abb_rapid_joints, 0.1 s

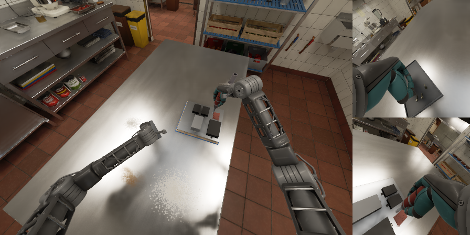R joints 46 31 -31 89 40 -81 15, 656 -235 956, -4 1 -100, 98 20 -4, 27, tips 14 24 124, 23 66 125, 6 66 125, -10 43 55. L joints 33 32 -57 101 7 -87 79, 544 170 774, 1 2 -100, -90 -44 -2, 0, tips 18 -39 106, 19 -52 108, 7 -44 69, -10 -42 61. Torso joints 327. Base. Head 0 58. Camera 228 0 1477, 52 0 -85, 0 -100 0
T_ROB_R: MoveAbsJ [46.3,31.4,-30.5,88.7,40.0,-81.4,15.2], vmax, fine, tool0;
T_ROB_R: g_MoveTo 27.2;
T_ROB_R: Set_thumb [14.4,23.8,124.2];
T_ROB_R: Set_index [22.7,65.6,125.3];
T_ROB_R: Set_middle [6.0,66.4,125.3];
T_ROB_R: Set_ring [-10.1,42.9,55.4];
T_ROB_L: MoveAbsJ [33.3,32.3,-57.1,100.8,7.1,-86.7,78.8], vmax, fine, tool0;
T_ROB_L: g_MoveTo 0.0;
T_ROB_L: Set_thumb [17.6,-39.2,105.9];
T_ROB_L: Set_index [19.0,-52.2,107.8];
T_ROB_L: Set_middle [6.9,-44.0,68.9];
T_ROB_L: Set_ring [-9.7,-41.6,60.7];
Set_torso [327.1];
Set_base [0.0,0.0,0.0];
Set_head [0.1,58.4];

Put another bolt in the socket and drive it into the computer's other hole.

T_ROB_R: MoveAbsJ [46.5,31.4,-30.5,88.6,40.0,-81.5,15.2], vmax, fine, tool0;
T_ROB_R: g_MoveTo 12.3;
T_ROB_R: Set_thumb [17.1,53.8,114.2];
T_ROB_R: Set_index [20.9,50.6,120.3];
T_ROB_R: Set_middle [5.2,51.0,119.0];
T_ROB_R: Set_ring [-10.1,42.6,55.6];
T_ROB_L: MoveAbsJ [32.4,36.6,-58.0,104.9,9.1,-81.1,72.8], vmax, fine, tool0;
T_ROB_L: Set_thumb [17.6,-40.4,105.2];
T_ROB_L: Set_index [19.0,-51.0,107.0];
T_ROB_L: Set_middle [6.8,-44.1,68.3];
T_ROB_L: Set_ring [-9.7,-41.6,59.9];
